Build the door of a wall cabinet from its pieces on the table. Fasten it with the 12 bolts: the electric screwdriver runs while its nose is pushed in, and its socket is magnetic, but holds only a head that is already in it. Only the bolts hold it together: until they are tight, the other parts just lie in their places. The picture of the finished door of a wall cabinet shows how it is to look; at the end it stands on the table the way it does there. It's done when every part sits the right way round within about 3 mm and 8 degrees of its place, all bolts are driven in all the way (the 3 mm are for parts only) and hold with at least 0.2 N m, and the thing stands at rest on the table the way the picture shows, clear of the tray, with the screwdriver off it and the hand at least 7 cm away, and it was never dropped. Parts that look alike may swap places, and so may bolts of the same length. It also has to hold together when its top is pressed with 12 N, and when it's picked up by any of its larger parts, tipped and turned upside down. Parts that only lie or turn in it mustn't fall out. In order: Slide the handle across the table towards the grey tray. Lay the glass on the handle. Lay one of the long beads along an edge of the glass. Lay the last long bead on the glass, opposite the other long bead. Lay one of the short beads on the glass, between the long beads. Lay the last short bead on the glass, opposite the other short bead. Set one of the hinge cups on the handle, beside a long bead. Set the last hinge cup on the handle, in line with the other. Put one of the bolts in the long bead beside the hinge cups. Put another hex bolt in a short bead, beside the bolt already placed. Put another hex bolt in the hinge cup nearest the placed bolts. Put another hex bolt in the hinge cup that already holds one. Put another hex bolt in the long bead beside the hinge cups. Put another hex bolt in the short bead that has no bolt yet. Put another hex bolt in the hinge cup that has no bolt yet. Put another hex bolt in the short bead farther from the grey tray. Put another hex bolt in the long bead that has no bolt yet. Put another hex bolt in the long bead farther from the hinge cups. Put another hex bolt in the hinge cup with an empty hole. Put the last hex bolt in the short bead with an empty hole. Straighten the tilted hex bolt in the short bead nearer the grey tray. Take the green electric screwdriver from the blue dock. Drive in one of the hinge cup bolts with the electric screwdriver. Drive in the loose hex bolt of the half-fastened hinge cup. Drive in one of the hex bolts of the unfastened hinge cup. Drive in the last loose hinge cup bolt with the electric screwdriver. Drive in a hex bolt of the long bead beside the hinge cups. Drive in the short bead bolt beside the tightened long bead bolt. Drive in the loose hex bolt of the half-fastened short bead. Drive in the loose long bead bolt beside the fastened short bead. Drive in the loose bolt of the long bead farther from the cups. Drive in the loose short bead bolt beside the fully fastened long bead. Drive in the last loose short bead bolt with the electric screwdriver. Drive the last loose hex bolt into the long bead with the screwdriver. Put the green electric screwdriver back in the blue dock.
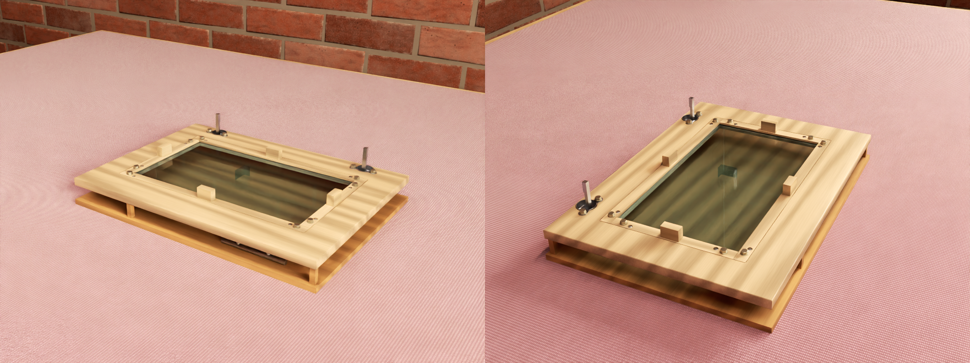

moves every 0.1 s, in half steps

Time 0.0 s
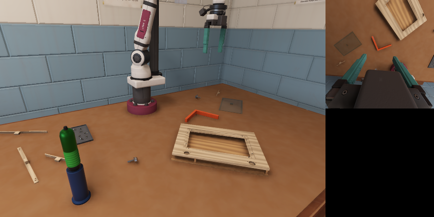C524 R554524455500600499415500448080

hold
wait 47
R501502496500498500488
R501510488500492500500
R503524476500484502500
R507548460498476502500
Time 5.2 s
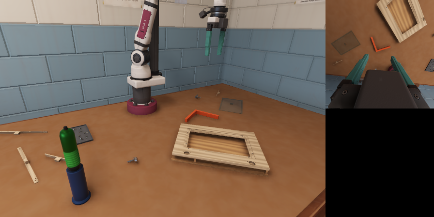C524 R555527451499600499419499441068

R507568450500472502500
R506582444500470502500
R506588444500468502500
R506592444500468502500
R505592442500468502500
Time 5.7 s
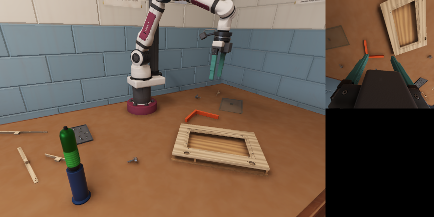C524 R556550436497600500440498420068

R504592444500470500500
R502594445500470498500
R502596445501472496500
R500596445499472496500
R500596445499474496500
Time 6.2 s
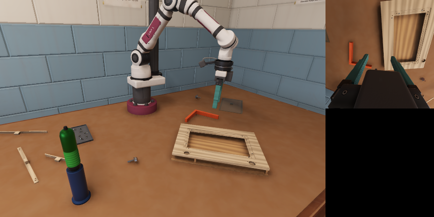C524 R556576422497600501463500407068

R499596447497476495500
R502594453497478495500
R506586464497482495500
R503568478
R500548490497496497500
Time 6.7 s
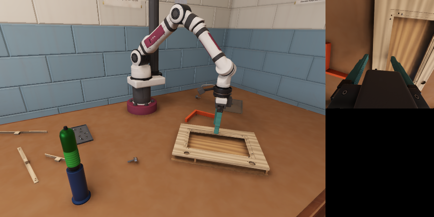C524 R556597413500600501477501403068

R500530498
R500518500
R500508500
hold
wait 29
R500500500500500500460
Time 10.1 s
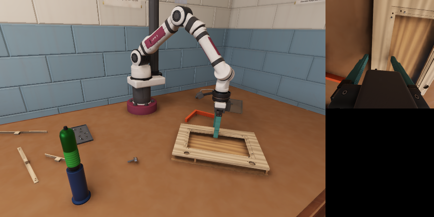C524 R556601413500600500478500403068

R500500500500500500460
R500500500500500500460
R500500500500500500460
R500500500500500500460
R500500500500500500490
R500500500500500500490
R500500500500500500490
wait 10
R495500503
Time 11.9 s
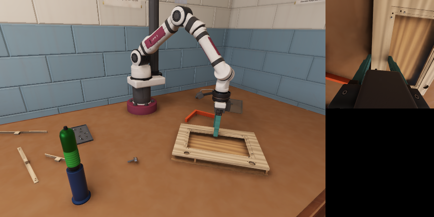C524 R556601413500600500478500403049

R489498506502502500500
R480498508
R474498509
R469498510
R465498511
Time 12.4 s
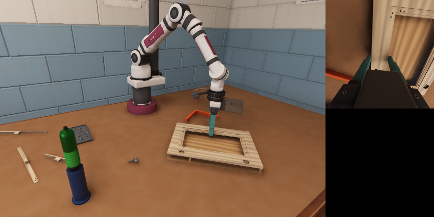C524 R551601415501600500478500402049

R463498512
R461500512
R461500512
R460500514
R460498514
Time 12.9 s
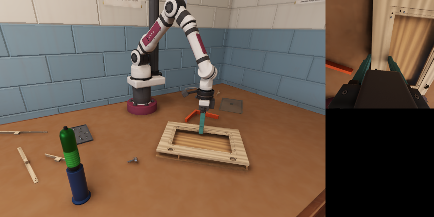C524 R541601418501600500478500402049

R460498514
R462500514
R463500512
R463498512
R463498512
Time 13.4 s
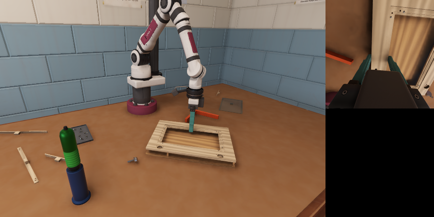C524 R532601421501600500478500402050

R467498511
R472498508
R476498507
R483498504
hold
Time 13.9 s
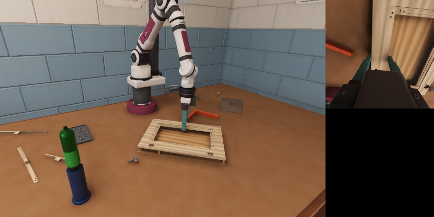C524 R524601424501600500478501402049

R498498502
hold
hold
hold
R500500500500502500519
hold
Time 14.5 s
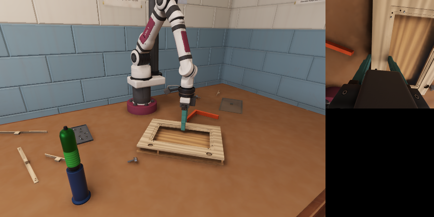C524 R524601424500600500477500403051

hold
R500498500500500500500
hold
hold
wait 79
R500486500
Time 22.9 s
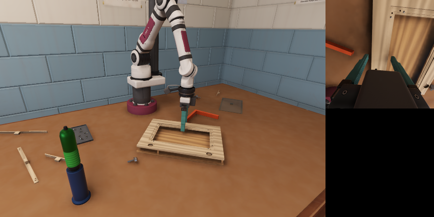C524 R524600424500600500477500403068

R502468502500500500460
R524460513500500500460
R551462530502498500460
R572470544502496502464
R585480553503496503500
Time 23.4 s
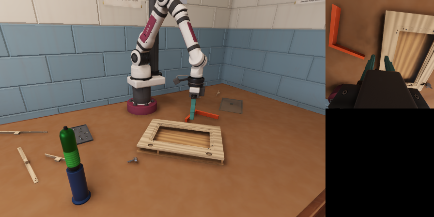C524 R536591431499600500479500402021

R589486560503498503500
R590490565503500503500
R588494566502500502500
R585496568502500500500
R583496571502500500500
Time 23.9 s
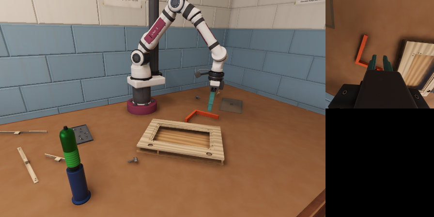C524 R559589447495600501479500402020

R582498575502502500500
R581500577
R579500577500504498500
R577500578500506498500
R577502580500506498500
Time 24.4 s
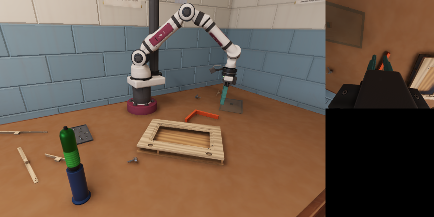C524 R580588467494600500476498403020

R574504584501506496500
R567504586499508496500
R563506585499510494500
R561508585501510494500
R560512589504510493500
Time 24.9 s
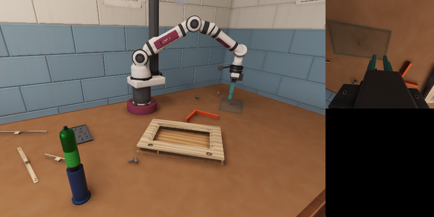C524 R597589489496600499468498405020

R558520591502510492500
R547538574502508492500
R534558552503506495500
R520560531503504497500
R510552512
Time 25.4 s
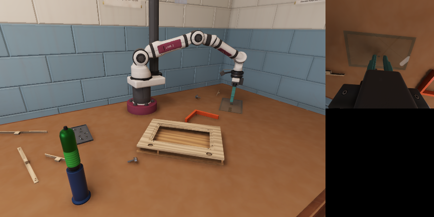C524 R606600503499600499462499407020

R503538503
R504524501
R502512500
R502504500500500498500
hold
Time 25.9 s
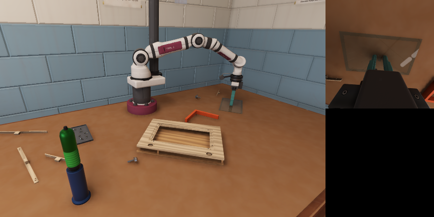C524 R606606504500600500462500407020

hold
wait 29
R500500498500500500480
hold
hold
hold
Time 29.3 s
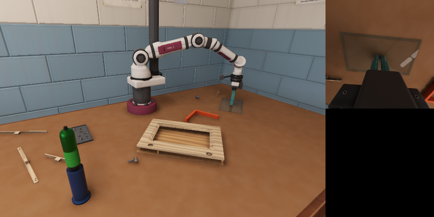C524 R606605503500600500462500407008

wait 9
R500490500
R500472498
R494460482500504502500
R481454455499512504500
R470456430501518504500
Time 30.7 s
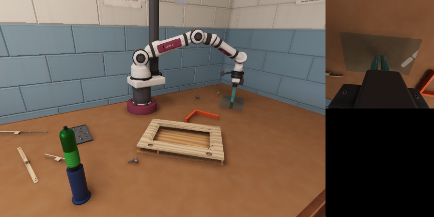C524 R605600501500600500460500408008

R462464414501522506500
R455474404498524508500
R452480401498526508500
R450486403499528506500
R445490404499530506500
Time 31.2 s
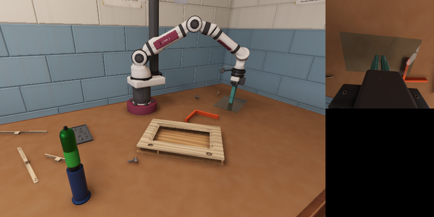C524 R593592475496600501440499420008

R441492403499530506500
R440490407499530504500
R438490411499530504500
R433488414499530504500
R431488413499532504500
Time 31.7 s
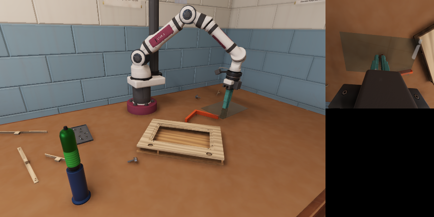C524 R576589451494600503420497440008

R429490415500534502500
R426494418500534502500
R423494420498534502500
R421496421498536502500
R419500423498536502500
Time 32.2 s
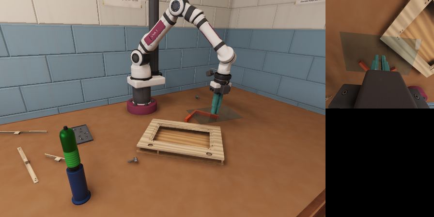C524 R559587432495600505407497464008

R416500426498536500500
R413500432498538500500
R412500434496538499500
R412504436496538501500
R413508440498538502500
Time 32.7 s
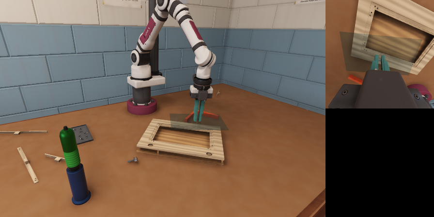C524 R536588414499600505400499497008

R416514445498536502500
R436524457498528502500
R464532476498516502500
R486532491498508502500
R495526497
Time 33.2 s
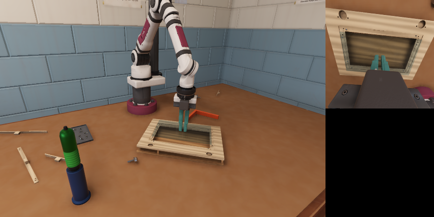C524 R520594403500600503402499522008

R498514498
R500506500
hold
hold
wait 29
R500502500502500500500
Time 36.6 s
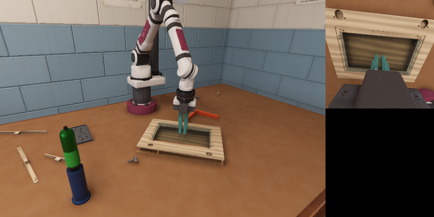C524 R520596403500600503402499522008

R500506500
R498506500
R500504498
hold
R502500500
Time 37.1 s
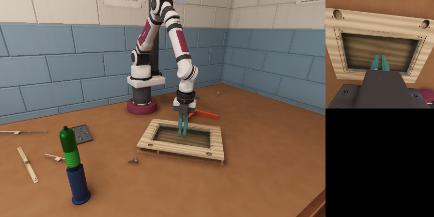C524 R520597403499600503402499522008

R504502501
hold
R502502500500500498500
hold
R500500498
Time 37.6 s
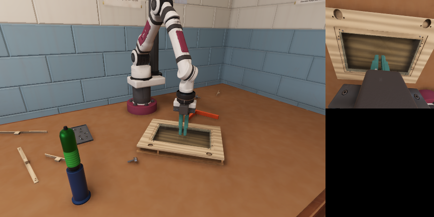C524 R520598403500600504402499522008

R498500498
R499500496
R498500498
R498502498498500500500
R498502498
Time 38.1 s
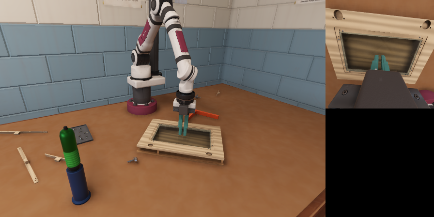C524 R520598403500600503402500522008

R498502498496500501500
hold
R500502500
R500502500498500500500
hold
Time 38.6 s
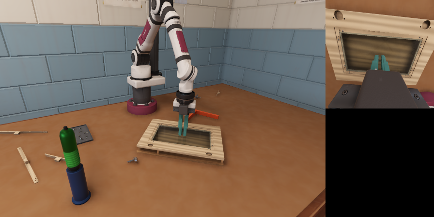C524 R520598403500600500402500522008

R500502502
hold
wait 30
R500502500500500500515
R500502500500500500510
hold
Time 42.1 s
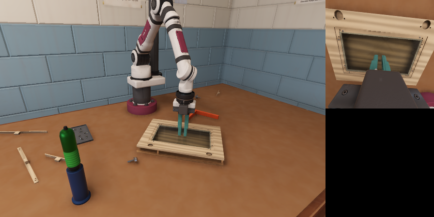C524 R520598403500600500402500522017

hold
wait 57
R500494500
R500478500500502500500
R489462494500508500503
R464456476500522500500
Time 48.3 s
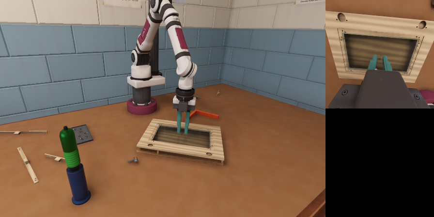C524 R519594402500600500403500524018

R439458460502538498500
R423466450504548499500
R413474448504552499500
R409482449504552499500
R406488451506554499500
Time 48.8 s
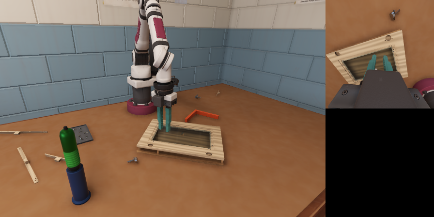C524 R499586391504600503421501561021

R406494453506554499500
R404498454504552499500
R403500456504550499500
R401502458504550499500
R398502459502548498500
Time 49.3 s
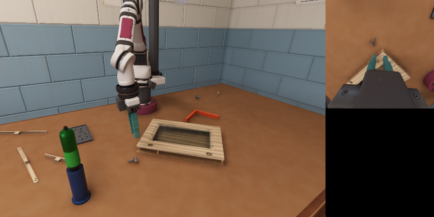C524 R476585380508600506454499589021

R396502463502548498500
R397504465503548497500
R396506469501546496500
R394508471500544498500
R391510474500544498500
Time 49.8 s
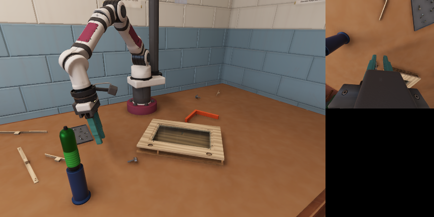C524 R449585372515599504495497600021

R390510478499542496500
R394512481499542496500
R395514485498540498500
R392518489497540497500
R391520493497540497500
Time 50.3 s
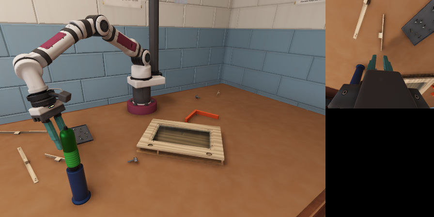C524 R418588368520598496536496593021

R391522494494538499500
R390528498494536499500
R396534500494536499500
R405540502492532500500
R424544502494524501500
